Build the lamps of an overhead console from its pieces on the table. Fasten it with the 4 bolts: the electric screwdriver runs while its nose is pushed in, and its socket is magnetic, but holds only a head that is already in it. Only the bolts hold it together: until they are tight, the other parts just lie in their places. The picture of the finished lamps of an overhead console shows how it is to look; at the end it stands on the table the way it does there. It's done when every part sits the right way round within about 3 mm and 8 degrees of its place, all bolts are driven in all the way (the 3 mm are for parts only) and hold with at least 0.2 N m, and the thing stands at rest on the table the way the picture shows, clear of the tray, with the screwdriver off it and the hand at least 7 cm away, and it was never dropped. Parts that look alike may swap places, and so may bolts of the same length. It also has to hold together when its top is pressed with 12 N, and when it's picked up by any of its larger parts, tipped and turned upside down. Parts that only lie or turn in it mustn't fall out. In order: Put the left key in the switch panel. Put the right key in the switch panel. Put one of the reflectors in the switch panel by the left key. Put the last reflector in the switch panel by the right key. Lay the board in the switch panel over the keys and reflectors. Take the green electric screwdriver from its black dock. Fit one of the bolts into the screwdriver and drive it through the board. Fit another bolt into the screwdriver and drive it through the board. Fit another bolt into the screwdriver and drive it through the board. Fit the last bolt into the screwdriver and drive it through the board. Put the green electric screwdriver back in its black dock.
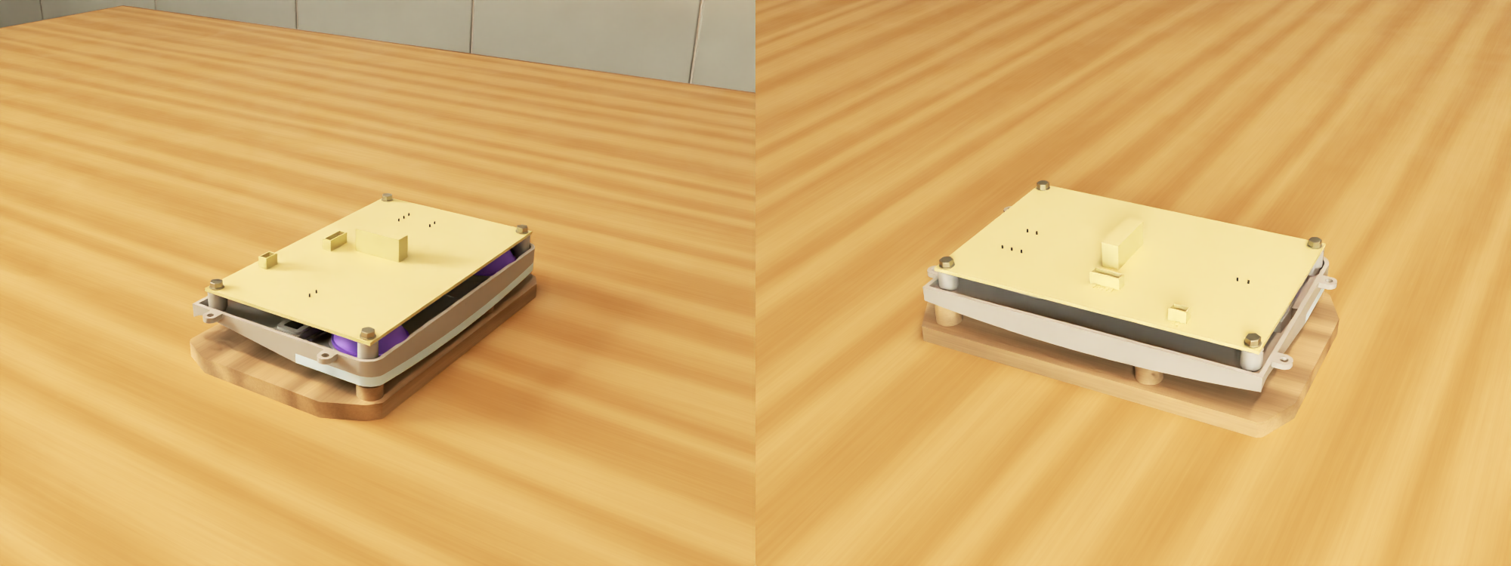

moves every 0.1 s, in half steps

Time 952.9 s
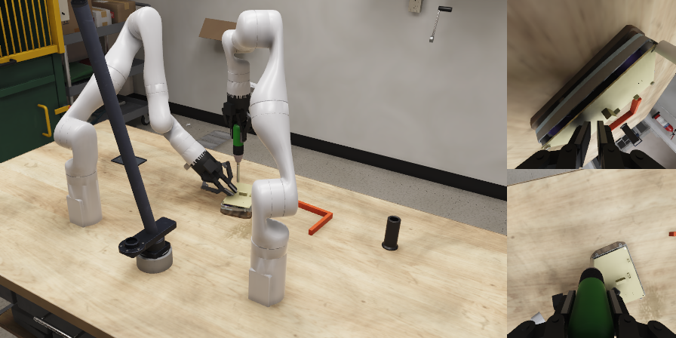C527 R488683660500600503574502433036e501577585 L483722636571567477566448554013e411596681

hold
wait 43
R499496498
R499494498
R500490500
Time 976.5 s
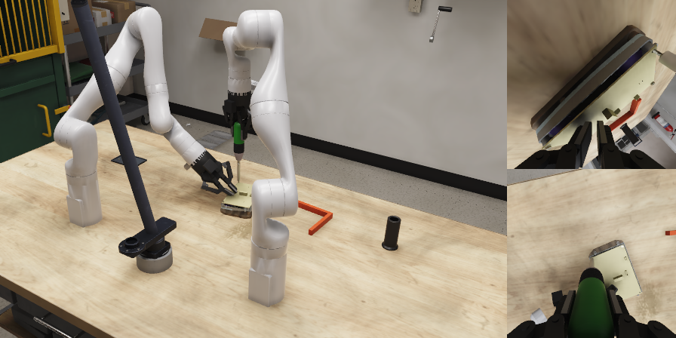C527 R488681660500600501574501433036e501577585 L483722636571567477566447554013e411596682

R499502498
R500502500
hold
hold
hold
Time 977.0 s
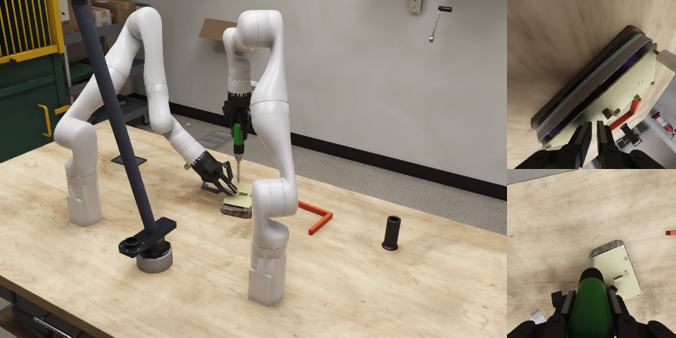C527 R488681660500600501574501433036e501578585 L483722636571567477566447554013e411596682

hold
hold
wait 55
R500500500
hold
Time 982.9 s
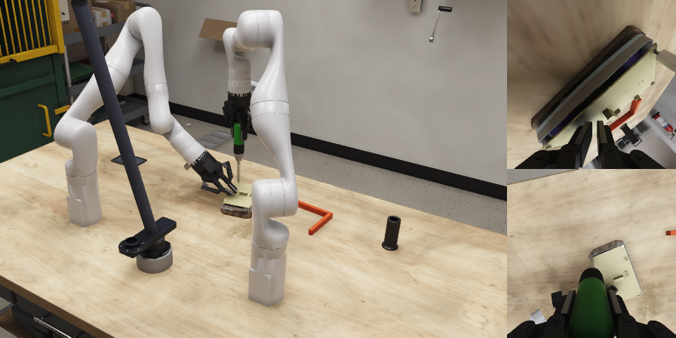C527 R488682660500600501574501433036e501578585 L483722636571567478566447554013e411596681

R500502500
R502504499
R502504499
R502506499
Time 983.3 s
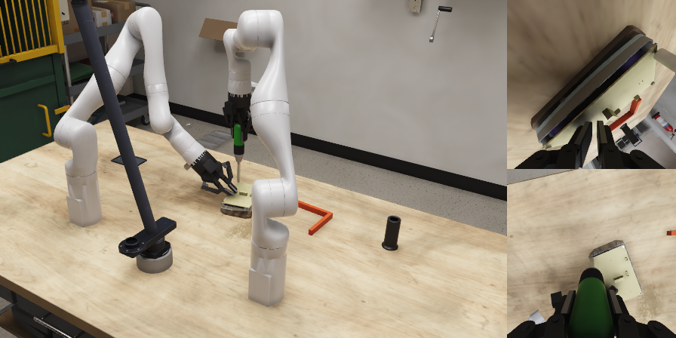C527 R488682660500600502574501433036e502577585 L483722636571567478566447554013e411596681

R500508500
R502510499
R502510499
R502512499
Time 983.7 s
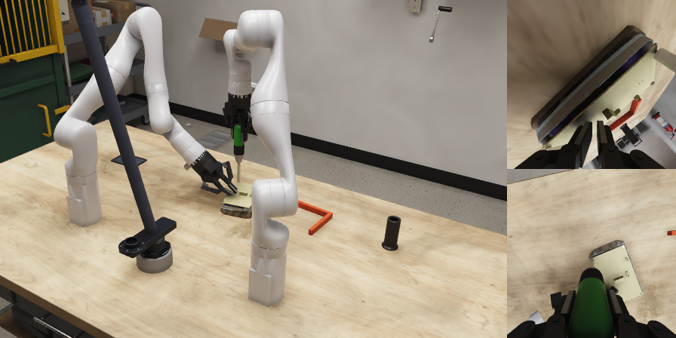C527 R488683660500600502574501433036e502578585 L483722636571567478566447554013e411596681

hold
R500512500
hold
R500512500
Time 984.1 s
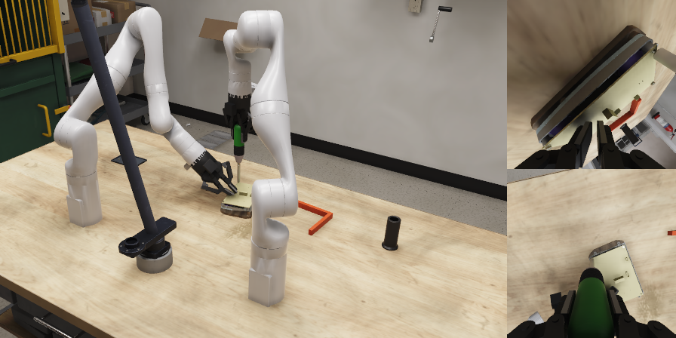C527 R488683660500600501574501433036e502578585 L483722636571567478566447554013e411596681

hold
hold
R501512497
hold
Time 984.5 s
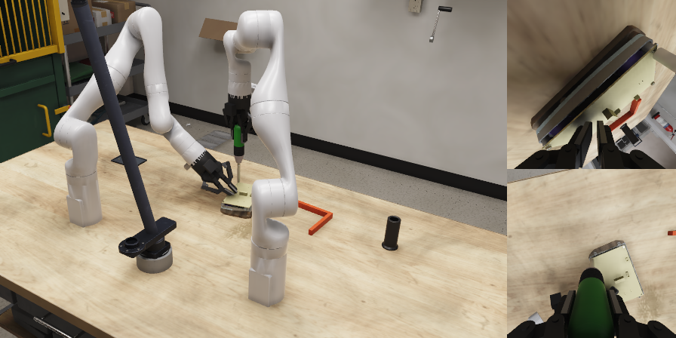C527 R488683660500600502574501433036e502578585 L483722636571567478566447554013e411596681

R502512499
R502512499
hold
R502512496
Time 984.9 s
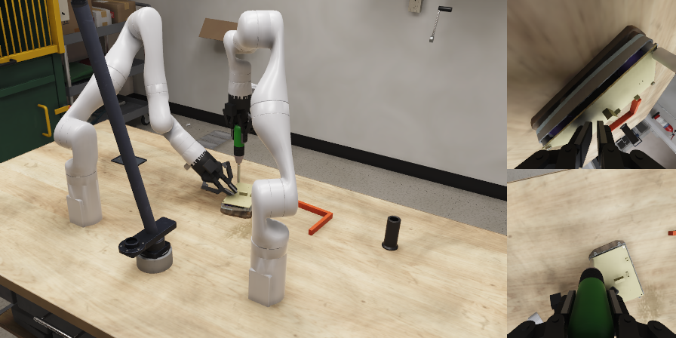C527 R488684660500600502574501433036e502578585 L483722636571567478566447554013e411596681

hold
hold
hold
hold
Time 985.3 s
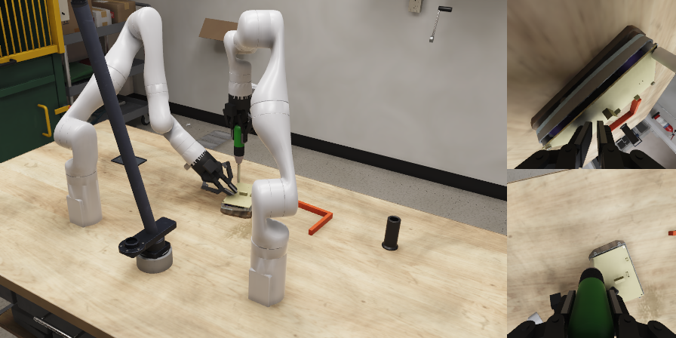C527 R488684660499600502574502433036e502578585 L483722636571567478566447554012e411596681

R501514497
hold
R500512500
R500512500
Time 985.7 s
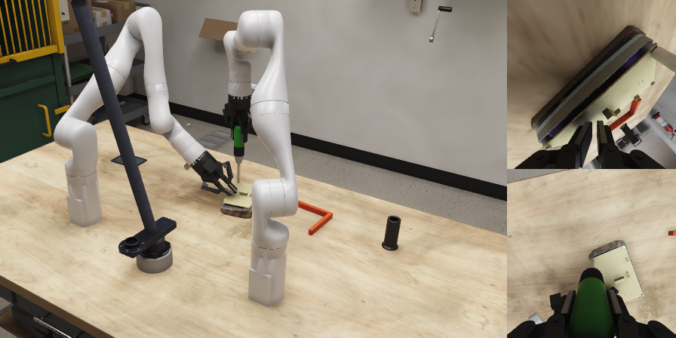C527 R488684660500600501574501433036e502578585 L483722636571567478566447554012e411596681

hold
R501512497
hold
hold
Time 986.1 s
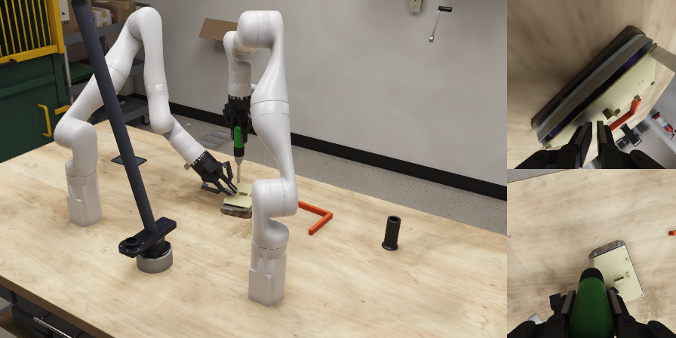C527 R488684660500600502574501433036e502578585 L483722636571567478566447554012e411596681

R499512498
hold
hold
R501512497
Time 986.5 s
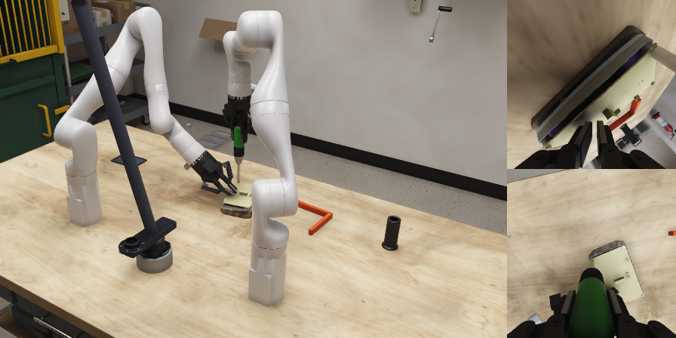C527 R488684660500600502574501433036e501578585 L483722636571567478566447554012e411596681

hold
R501510497
R501504497
R501498497
R501496497
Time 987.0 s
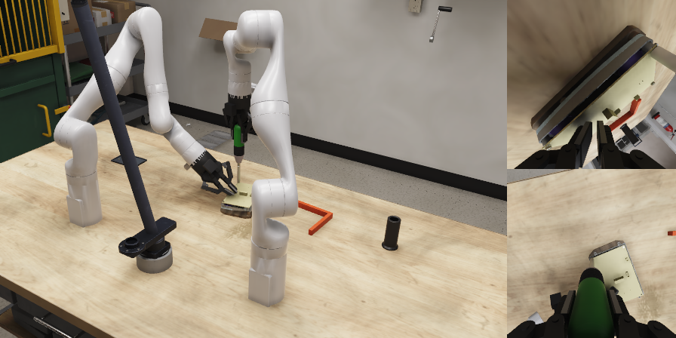C527 R488683660500600502574501433036e502578585 L483722636571567478566447554012e411596681

R501496497
hold
R500500500
R500506500
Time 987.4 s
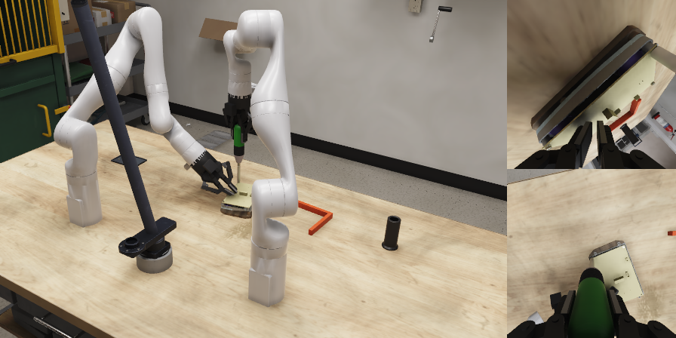C527 R488683660500600502574501433036e502577585 L483722636571567478566447554012e411596681

R499510498
R499516498
R499516498
R501516497
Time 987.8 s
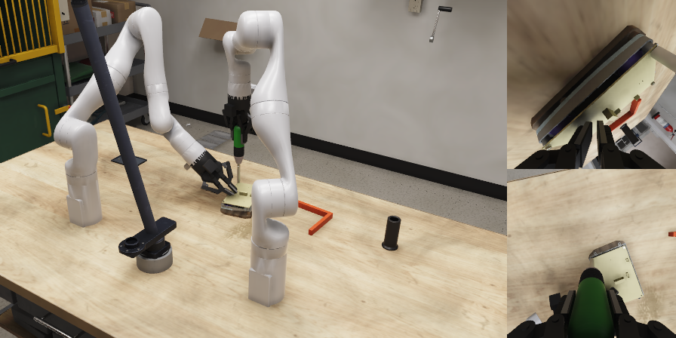C527 R488684660500600502575501434036e501578585 L483722636571567478566447554012e411596681

R501514497
hold
hold
hold
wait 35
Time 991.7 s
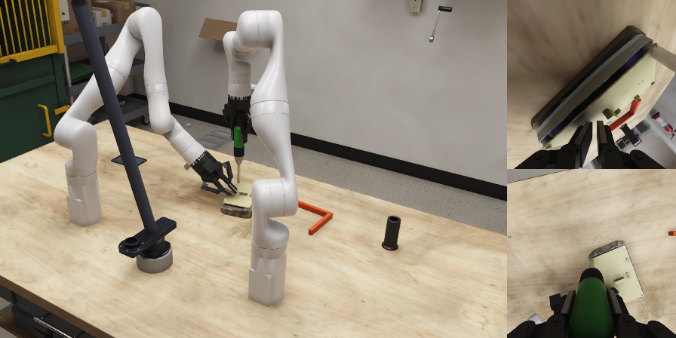C527 R488684660500600502574501433036e501578585 L483722636571567478566447554012e411596681

hold
hold
hold
hold
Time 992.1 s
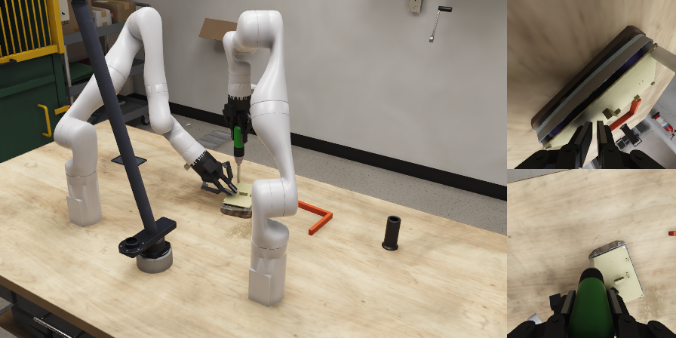C527 R488684660500600502574501433036e501578585 L483722636571567478566447554012e411596682

hold
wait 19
L499508503
L499510503
L499514503
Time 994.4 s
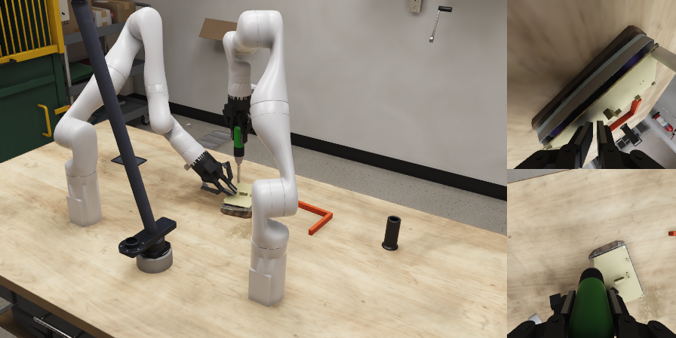C527 R488684660500600502574501433036e501578585 L483722636571567477566447553012e411597682

L502514503
L502514503
hold
hold
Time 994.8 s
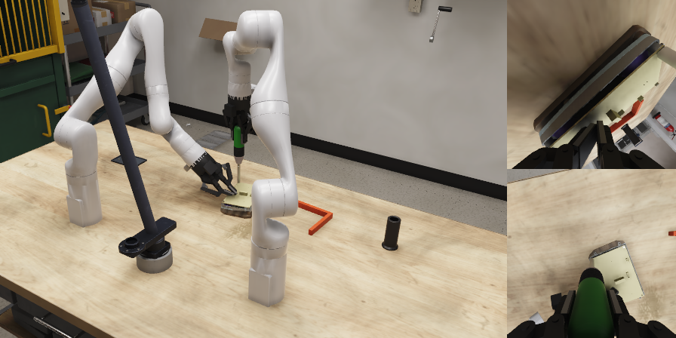C527 R488684660500600502574501433036e501578585 L483723635571567477566448553012e412597682

hold
L502506506500498500507
L502506506
hold
hold
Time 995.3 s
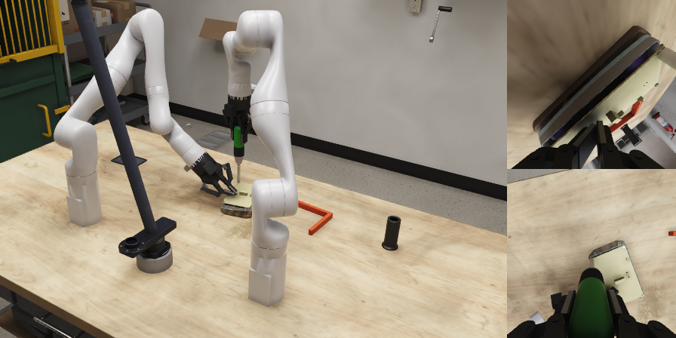C527 R488684660500600502574501433036e501578585 L483723636571566477566448554011e412598682

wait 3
L500508504
L500510504
L500512504
L502514506
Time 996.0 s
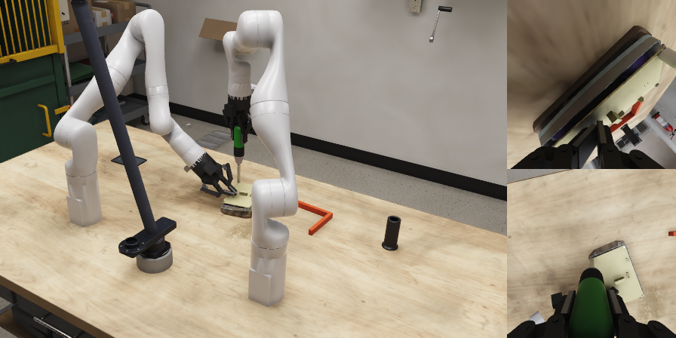C527 R488684660500600502574501433036e501578585 L483723636571566477566447554012e413598682

L500516507
L499516506
L499516506501498502504
hold
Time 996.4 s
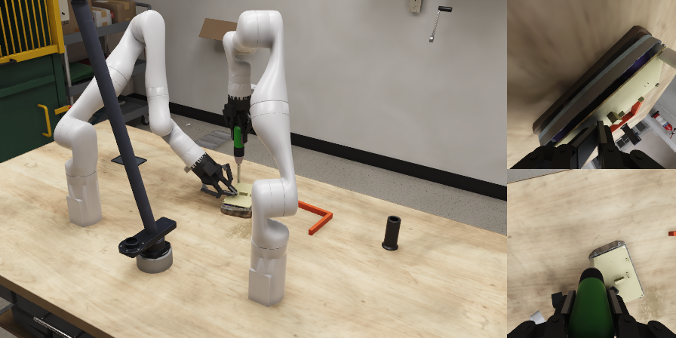C527 R488684660500600502574501433036e501578585 L483724636572566478565446553012e413599683

hold
hold
hold
hold
hold
hold
hold
hold
hold
hold
hold
hold
hold
hold
R501514497
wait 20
R501510497
R501508497497498499500
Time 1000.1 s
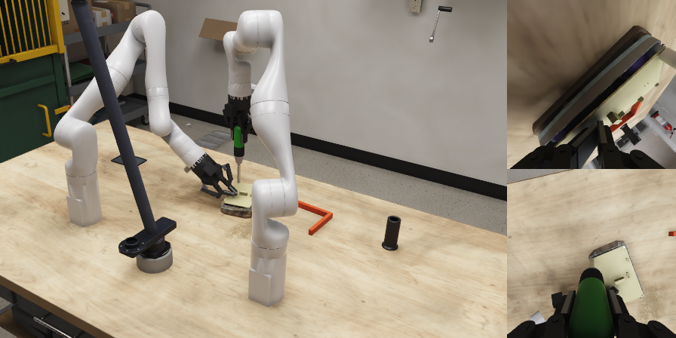C527 R488684660500600502574501433036e502578585 L483724636572566478565446553012e413599682

R499500498497496499500
R499494498497496499500
R499488498498496501500
R498478497498496501500
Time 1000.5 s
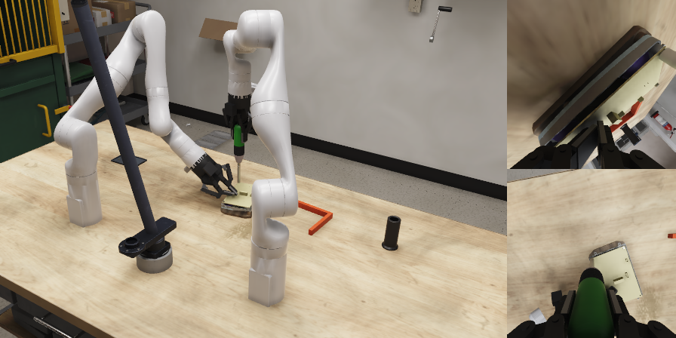C527 R488683660500600502576501435036e502577585 L483724636572566478565446553012e413599682

R499468498
R500464500
R503464501 L499512506
R503460501502500499500 L499506506
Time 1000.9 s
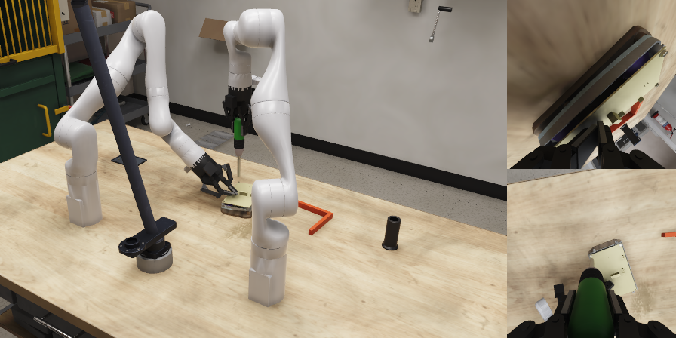C527 R488675659500600501577501436036e502577583 L483724636572566478566447553012e413599682

R501464502 L496496505
R500474500 L493486504501500502500e478480495
R497484499 L489474505503504501500
R498490501 L485466507506508498500
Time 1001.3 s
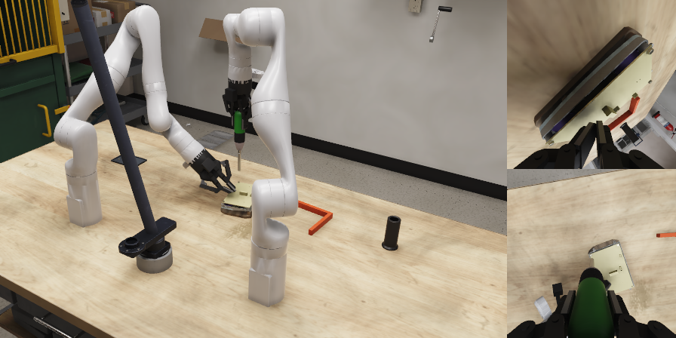C527 R488671659500600501577501436036e502576582 L482721637571567478566447553011e409595681

R500500500 L503512498498498501500
R502504499 L511528495494494502514
hold
hold
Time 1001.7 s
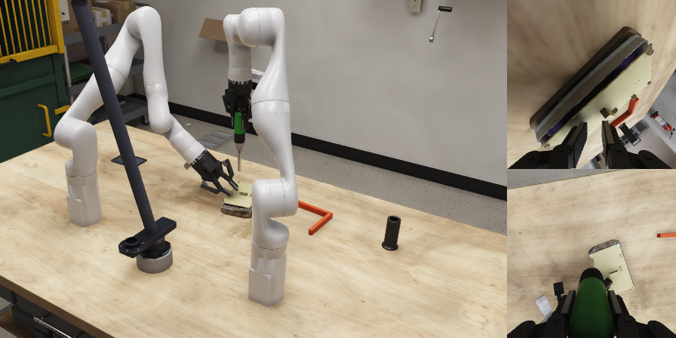C527 R488671659500600501577501436036e502576582 L483721637572566478565447553024e410596681

L493508497501500502488
hold
hold
hold
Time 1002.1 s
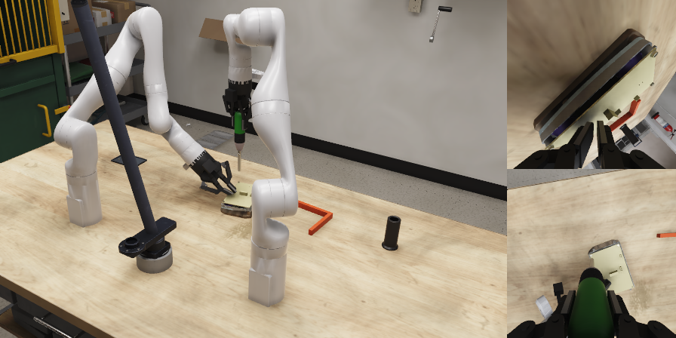C527 R489671659500600502577501436036e502576582 L482722637571566478566447553012e411596681

hold
hold
hold
hold
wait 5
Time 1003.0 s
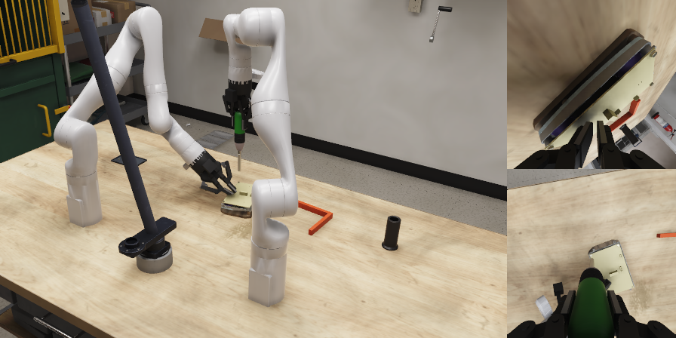C527 R489671659500600502577501436036e502576582 L482722637571567478566447553013e411596681

L501502497498500501500
hold
hold
hold
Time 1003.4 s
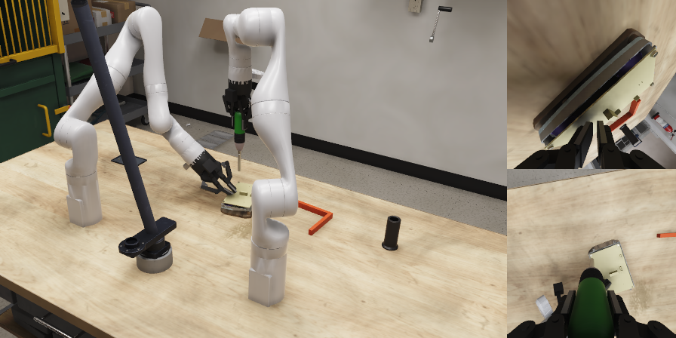C527 R489671659500600502577501436036e502576582 L483722637571567478566447554013e411596681

hold
hold
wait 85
R500496500
hold
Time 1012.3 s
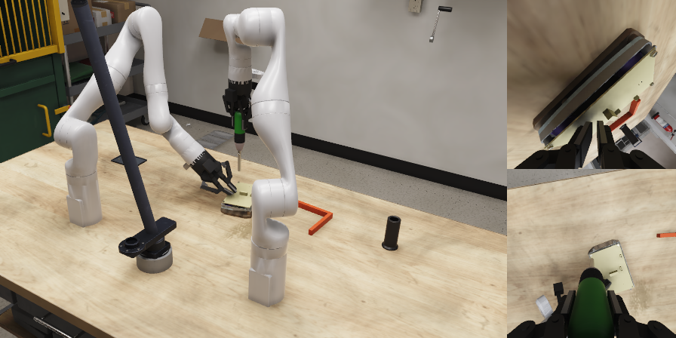C527 R489671659500600501577501436036e502576582 L483722637571567478566447553013e411596681

R498494501
R498492501 L499498498
R497492502 L494490499
R498494501 L491482501
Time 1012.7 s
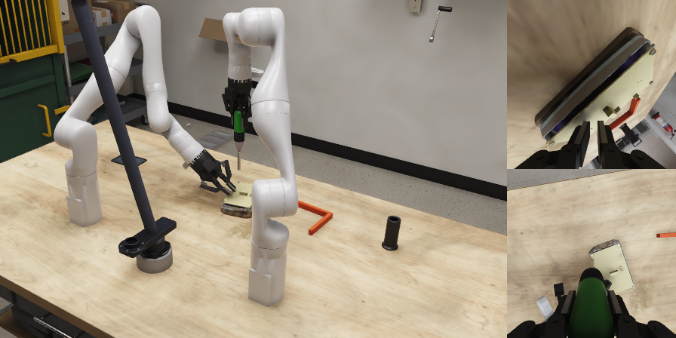C527 R488670660500600502577501436036e502576582 L482720636571567478566447554014e410595681

R498496501498498501500 L487470506501500502500e459470491
L480460506
R500498500500500500500 L476458511503502501500
L474462512506504501505
